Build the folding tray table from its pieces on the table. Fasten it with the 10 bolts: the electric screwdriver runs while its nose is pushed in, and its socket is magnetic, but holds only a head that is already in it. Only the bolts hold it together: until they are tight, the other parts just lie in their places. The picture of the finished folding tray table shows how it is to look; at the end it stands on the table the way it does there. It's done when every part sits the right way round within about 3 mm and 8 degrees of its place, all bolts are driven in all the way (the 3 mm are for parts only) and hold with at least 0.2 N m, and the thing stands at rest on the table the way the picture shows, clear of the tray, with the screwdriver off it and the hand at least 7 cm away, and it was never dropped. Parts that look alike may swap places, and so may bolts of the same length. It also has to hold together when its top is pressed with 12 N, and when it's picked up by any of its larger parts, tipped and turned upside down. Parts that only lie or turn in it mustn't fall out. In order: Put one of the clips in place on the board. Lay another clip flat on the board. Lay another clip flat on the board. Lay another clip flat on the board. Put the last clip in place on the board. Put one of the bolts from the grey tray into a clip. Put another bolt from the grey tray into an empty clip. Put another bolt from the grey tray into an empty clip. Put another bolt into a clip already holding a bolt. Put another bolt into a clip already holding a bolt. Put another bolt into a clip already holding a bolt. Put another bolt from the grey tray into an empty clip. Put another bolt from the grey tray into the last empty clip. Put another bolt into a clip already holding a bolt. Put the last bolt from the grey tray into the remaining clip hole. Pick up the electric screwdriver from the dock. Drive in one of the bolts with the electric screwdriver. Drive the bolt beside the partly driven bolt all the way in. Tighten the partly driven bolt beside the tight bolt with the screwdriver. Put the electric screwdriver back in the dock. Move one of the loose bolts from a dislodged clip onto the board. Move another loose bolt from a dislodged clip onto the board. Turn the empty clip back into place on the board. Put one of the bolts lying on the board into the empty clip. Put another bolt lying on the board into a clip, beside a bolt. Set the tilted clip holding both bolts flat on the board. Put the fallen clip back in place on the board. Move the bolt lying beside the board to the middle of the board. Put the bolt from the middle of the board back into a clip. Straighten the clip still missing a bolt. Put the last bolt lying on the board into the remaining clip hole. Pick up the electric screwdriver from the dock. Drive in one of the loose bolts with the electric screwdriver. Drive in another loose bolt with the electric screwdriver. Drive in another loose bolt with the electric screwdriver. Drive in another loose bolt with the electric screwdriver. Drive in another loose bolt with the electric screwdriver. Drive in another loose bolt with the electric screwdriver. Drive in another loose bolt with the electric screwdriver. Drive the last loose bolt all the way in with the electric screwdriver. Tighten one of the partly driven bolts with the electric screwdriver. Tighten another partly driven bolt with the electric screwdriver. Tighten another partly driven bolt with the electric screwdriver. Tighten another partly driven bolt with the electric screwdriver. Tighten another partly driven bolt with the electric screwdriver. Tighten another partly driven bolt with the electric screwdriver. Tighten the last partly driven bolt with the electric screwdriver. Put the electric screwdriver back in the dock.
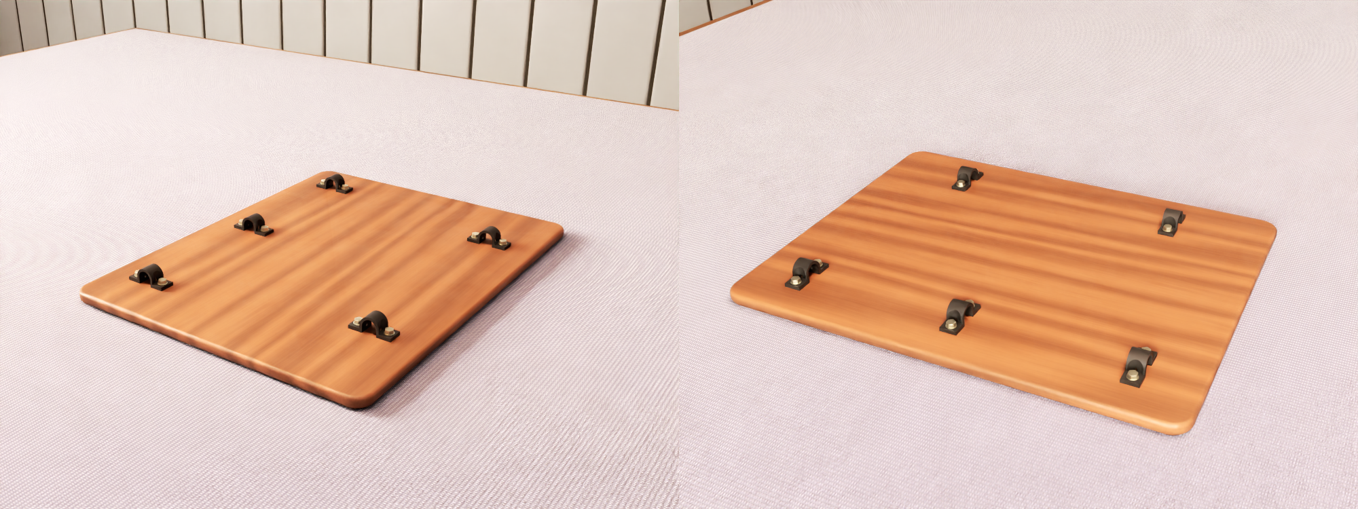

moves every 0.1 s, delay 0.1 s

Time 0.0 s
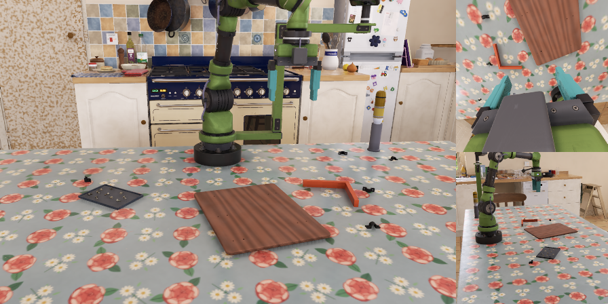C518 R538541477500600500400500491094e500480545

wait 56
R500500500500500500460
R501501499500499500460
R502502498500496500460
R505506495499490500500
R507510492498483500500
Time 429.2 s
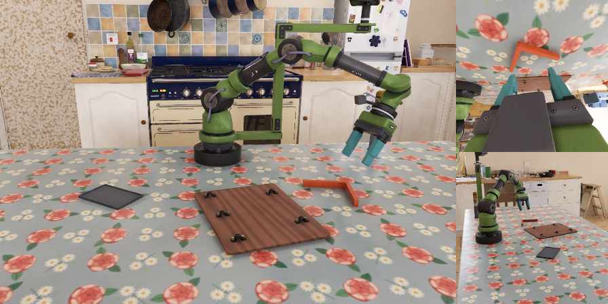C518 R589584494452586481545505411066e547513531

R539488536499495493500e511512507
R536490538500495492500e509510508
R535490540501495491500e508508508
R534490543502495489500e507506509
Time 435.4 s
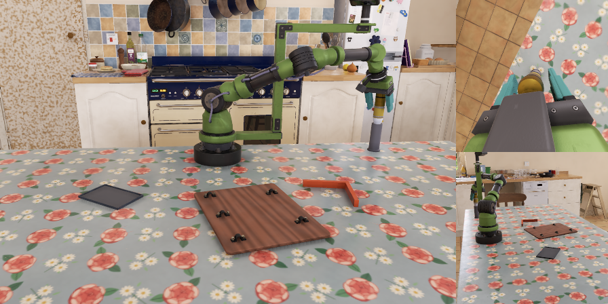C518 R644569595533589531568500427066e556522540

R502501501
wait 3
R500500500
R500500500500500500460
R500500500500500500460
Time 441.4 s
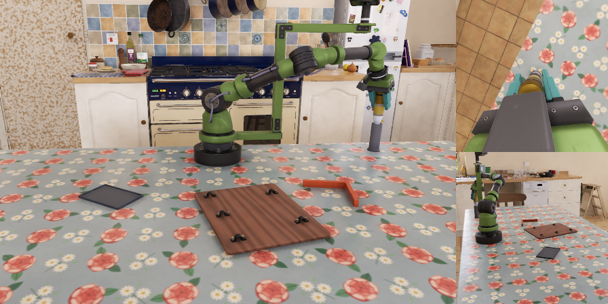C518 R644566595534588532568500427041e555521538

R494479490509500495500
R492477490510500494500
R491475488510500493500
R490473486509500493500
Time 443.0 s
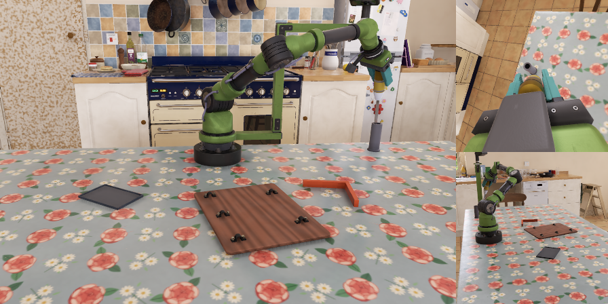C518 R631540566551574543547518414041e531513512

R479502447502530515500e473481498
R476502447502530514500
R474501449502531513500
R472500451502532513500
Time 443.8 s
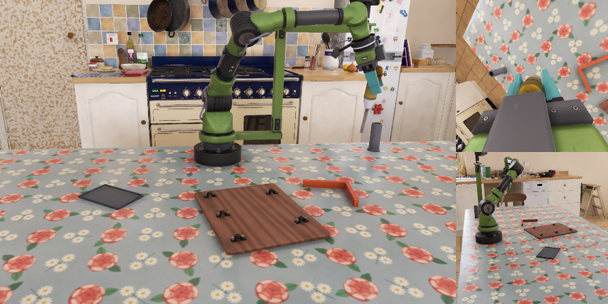C518 R607541521539592504447526419041e506496516

R461500460501536511500
R459501460501537510500e485487514
R456501462500538509500
R454501465499539509500
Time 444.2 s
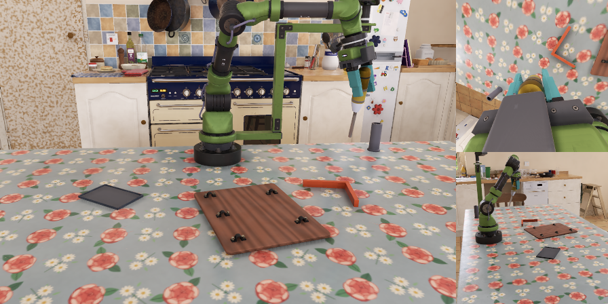C518 R590542504523597489411517458041e499490522

R452500470499539509500
R450500472498540509500e490490518
R448500475497541509500
R447500478496542509500
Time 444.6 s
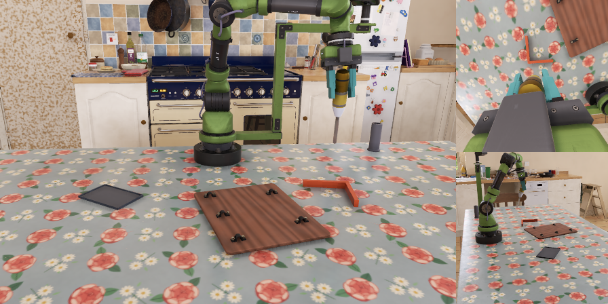C518 R571542493504598481400506508041e495486529

R446498481495542508500
R446497484494541508500e496494515
R447500488493540509500
R450506492492539509500
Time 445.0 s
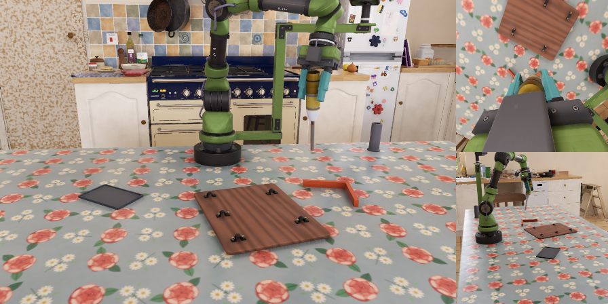C518 R546542485477595479428497569041e493482537

R458517495493533508500
R467527497494525506500
R479532499496516504500
R489530500498509502500e497505486
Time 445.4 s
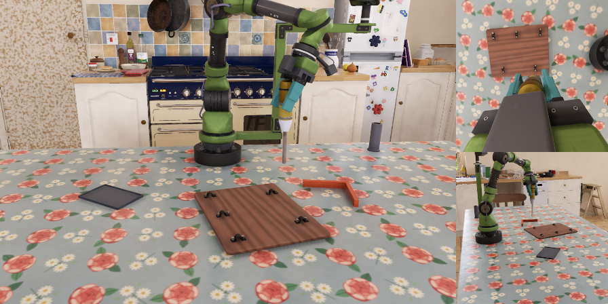C518 R529551483459590485465500594041e492482537

R496521500
R499512500
R501505500500500500500
hold
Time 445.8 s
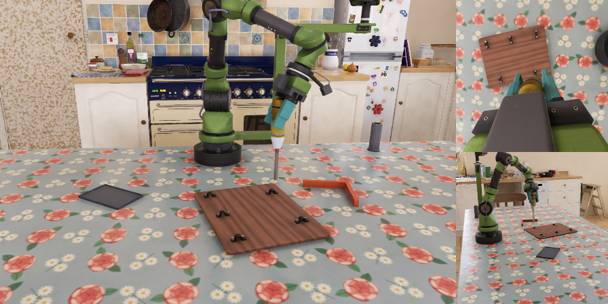C518 R527559483457589486469500595041e492483533

hold
hold
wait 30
R500502501
R501505501
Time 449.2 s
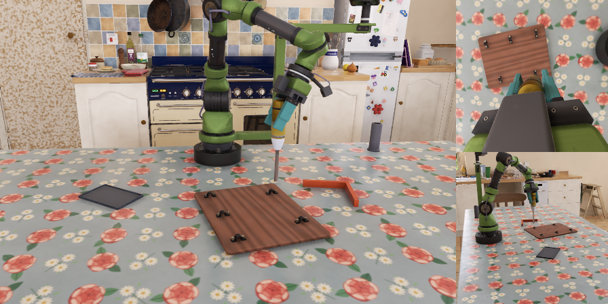C518 R528559483457589486470500595041e492483533

R501508501
R501510500
R501510500
R501509501
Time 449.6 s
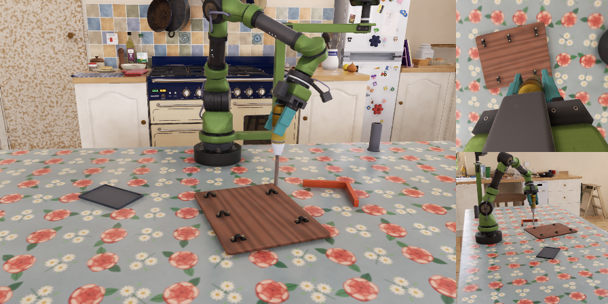C518 R528563483457589486470500595041e492484532

R501506501
R500504500
R500503500
R500502500
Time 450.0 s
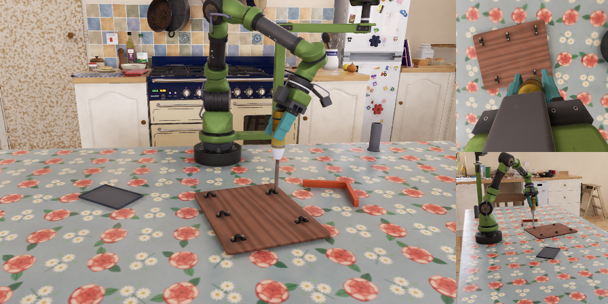C518 R528566483457589486470500595041e492485530

R500502500
R500503500
R500503500
hold
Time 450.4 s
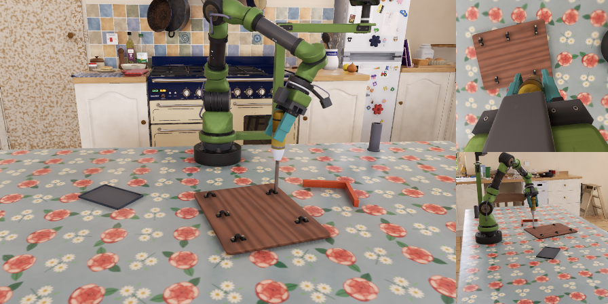C518 R528567483457589486470500595041e492485529

R499503500
R499503500
R500503500
hold
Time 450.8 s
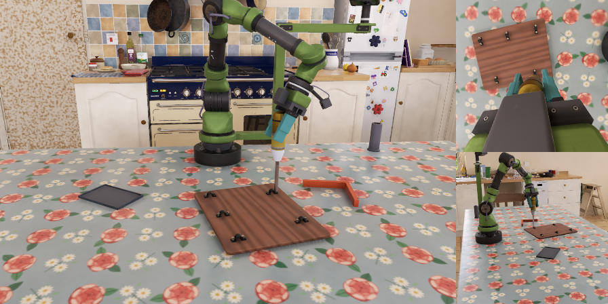C518 R528567483457589486470500595041e492485529

hold
R499503500
hold
hold
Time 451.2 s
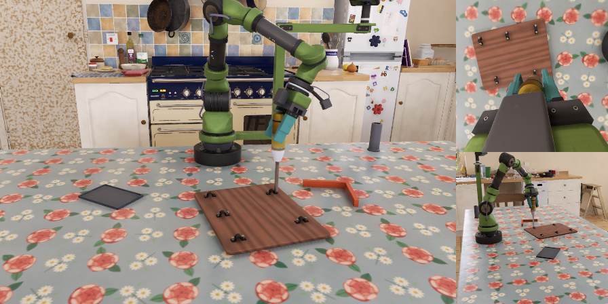C518 R528568483457589486470500595041e492485529

hold
hold
hold
hold
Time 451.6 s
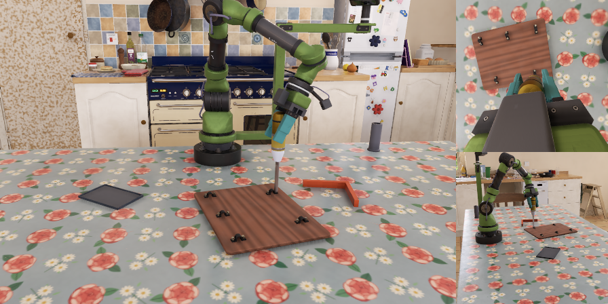C518 R528568483457589486470500595041e492485529

hold
hold
hold
hold
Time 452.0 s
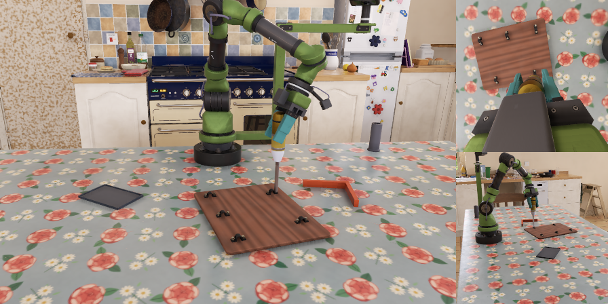C518 R528568483457589486470500595041e492485529

hold
hold
hold
hold
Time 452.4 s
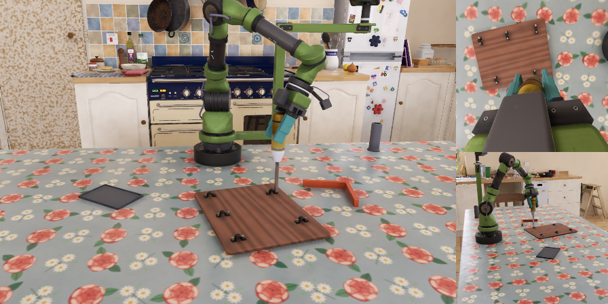C518 R528568483457589486470500595041e492485529

hold
hold
hold
R500501500
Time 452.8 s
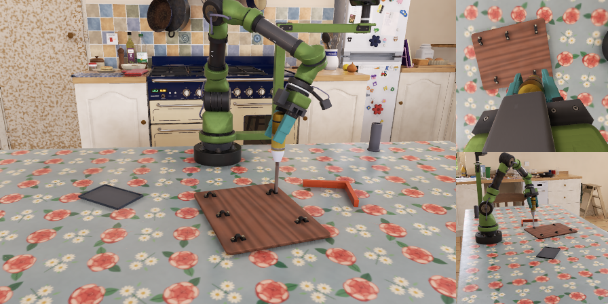C518 R528568483457589486470500595041e492485529

R500500500
R500499500
R499498500
hold
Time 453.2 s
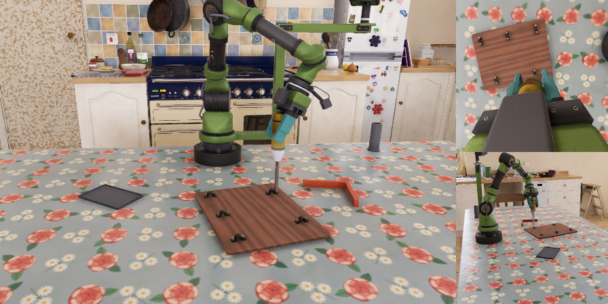C518 R528567483457589486470500595041e492485529

R500498500
hold
hold
hold
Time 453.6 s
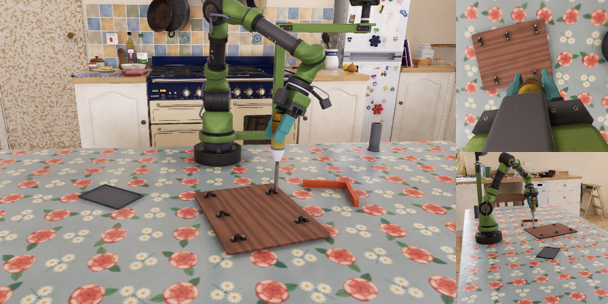C518 R528567483457589486470500595041e492485529

Re539487543
hold
hold
hold
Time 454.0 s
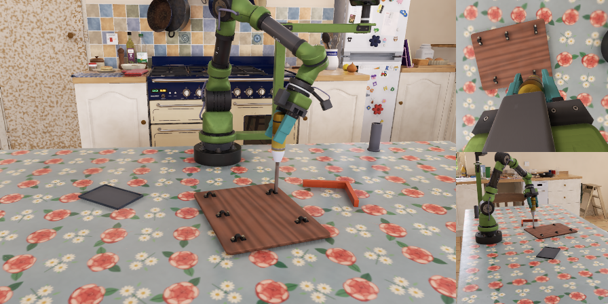C518 R528567483457589487470499595041e501482539

hold
hold
hold
hold
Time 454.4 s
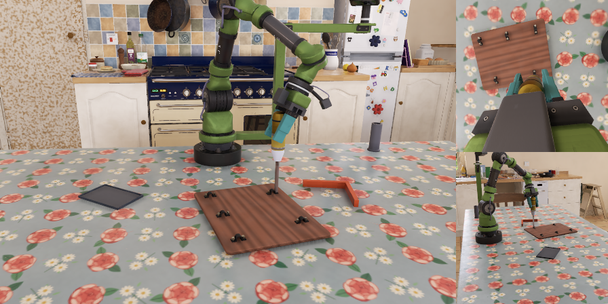C518 R528567483457589487470500595041e502482540

hold
hold
hold
hold
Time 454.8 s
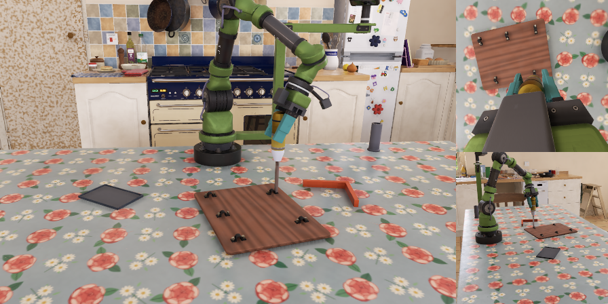C518 R528567483457589487470500595041e502482540

hold
hold
hold
hold
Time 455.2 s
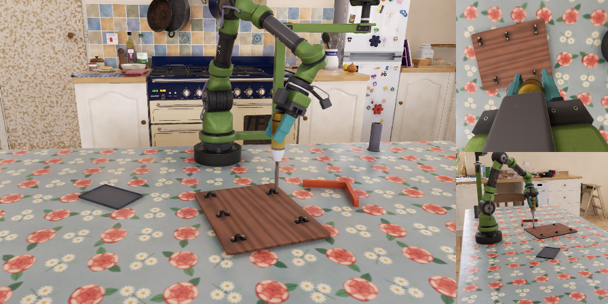C518 R528567483457589487470500595041e502482540

hold
hold
hold
hold
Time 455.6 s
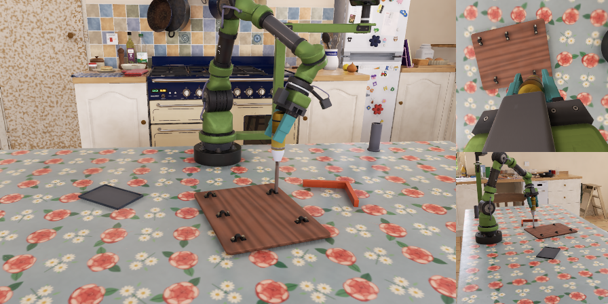C518 R528567483457589487470500595041e502482540

hold
hold
hold
hold
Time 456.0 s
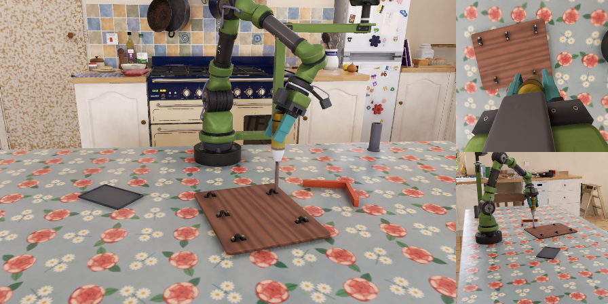C518 R528567483457589487470500595041e502482540

hold
hold
hold
hold
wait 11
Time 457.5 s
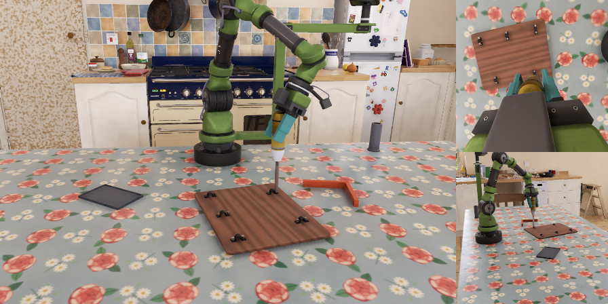C518 R528567483457589487470500595041e502482540

hold
hold
hold
hold
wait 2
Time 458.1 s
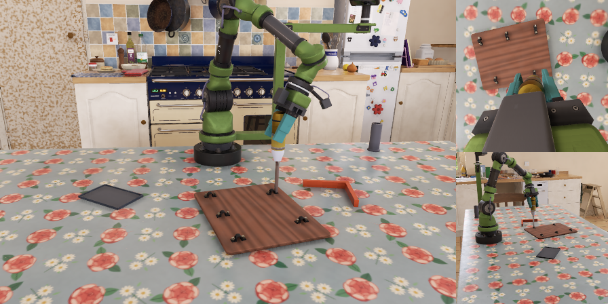C518 R528567483457589487470500595041e502482540

hold
hold
hold
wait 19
R499499502498500500500
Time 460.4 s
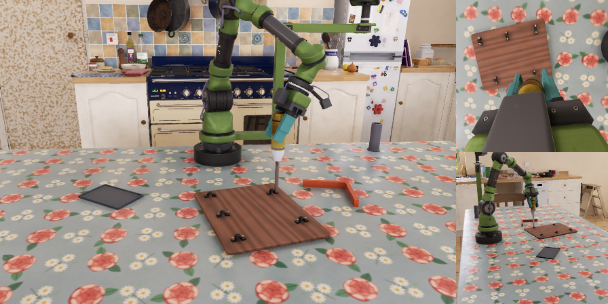C518 R528567483457589487470500595041e502482540

R497500508494500498500
R495501514489500497500
R494502518486500496500
R494503520485500495500
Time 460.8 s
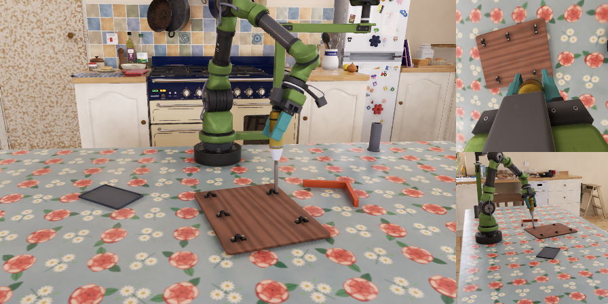C518 R526568489461588474470514594041e499479550

R494504519486500495500
R495504517488501496500
R496504515490501497500
R496504512492500497500
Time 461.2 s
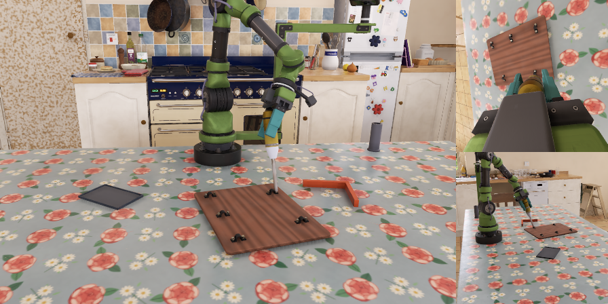C518 R524569495466584458471533590041e495477560

R497503509495500498500
R498500506497500499500
R499497503
R500492499502500500500
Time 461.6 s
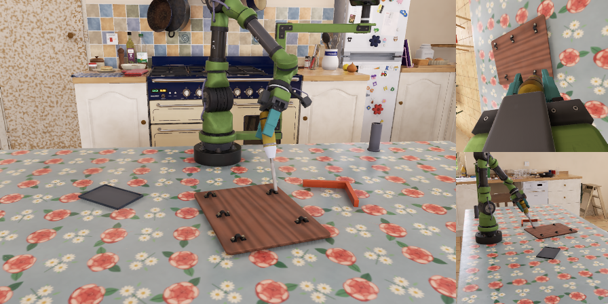C518 R523570498468581451472541587041e493477566

R502485494505500502500
R502481490508500503500
R500483485513500504500
R498488481516500506500
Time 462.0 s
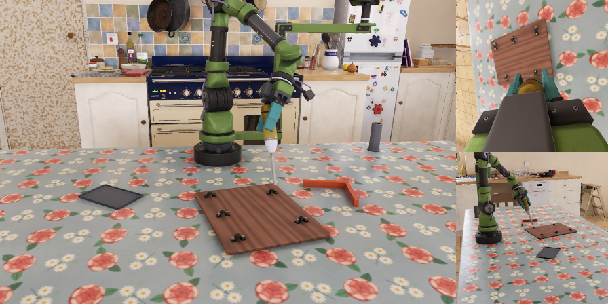C518 R523563494465586462471528591041e494477563

R496494480517500506500
R496499482516500506500
R497502485513500504500
R499503490508500503500
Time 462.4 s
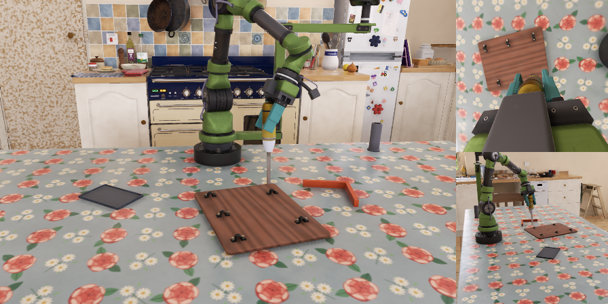C518 R522563487458589483470504595041e498479549

R500502495504500501500
hold
R500499500500500500500
hold
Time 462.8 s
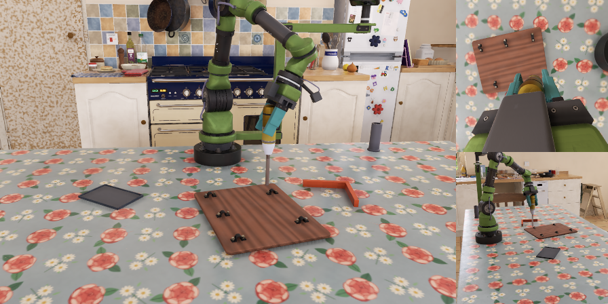C518 R522563486457589486470500595041e499480546

hold
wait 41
R500500497
R500501493
R500502491
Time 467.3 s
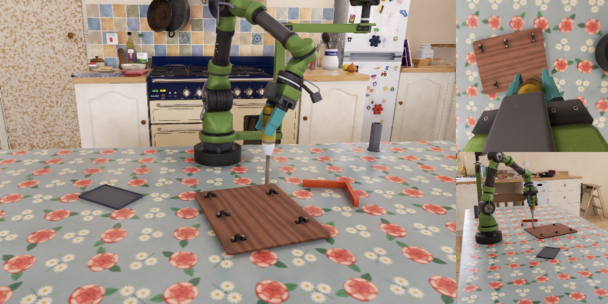C518 R522564484457589486470500595041e499480545

R501502492
R501502495
R500503497
R500503499
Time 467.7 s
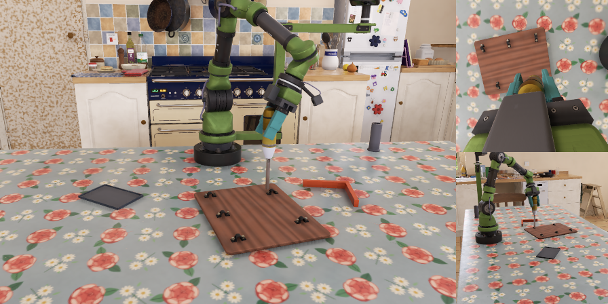C518 R522565482457589486470500595041e500481542

R500503500
hold
hold
R500500499
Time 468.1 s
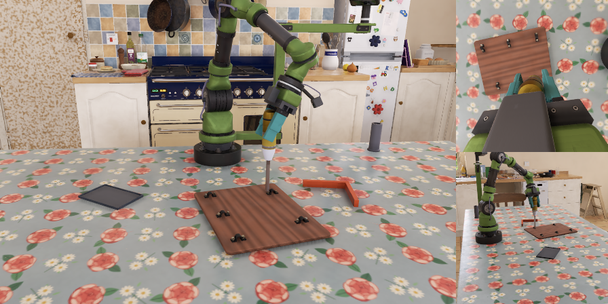C518 R522566482457589486470500595041e500481542

R500500498
hold
hold
R500497500
